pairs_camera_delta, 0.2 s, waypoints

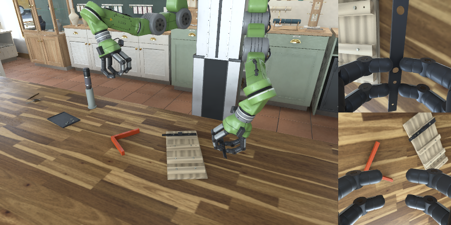R -197 -149 986, 37 89 27, 79 -14 -60, 26, tips 18 -21 130, 18 21 131, -18 21 131, -18 -21 130. L 191 129 869, -32 76 57, 95 28 16, 7, tips 18 13 129, 18 -10 126, -18 -13 128, -18 13 128. Base. Camera 589, -1 -89 -46

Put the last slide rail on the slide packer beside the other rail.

R: position x=+22 y=+7 z=-6 rotation rx=+1.3 ry=+15.4 rz=-5.3 grip=-1 thumb thumb_x=+0 thumb_y=+0 thumb_z=+0 index index_x=+0 index_y=+0 index_z=+0 middle middle_x=+0 middle_y=+0 middle_z=+0 ring ring_x=+0 ring_y=+0 ring_z=+0 | L: position x=-24 y=-23 z=+9 rotation rx=+8.1 ry=-10.5 rz=+2.5 grip=-3 thumb thumb_x=+0 thumb_y=-1 thumb_z=-1 index index_x=+0 index_y=+2 index_z=-1 middle middle_x=+0 middle_y=+5 middle_z=-3 ring ring_x=+0 ring_y=-6 ring_z=-3 | base forward=+0 left=+0 turn_left=+0.0
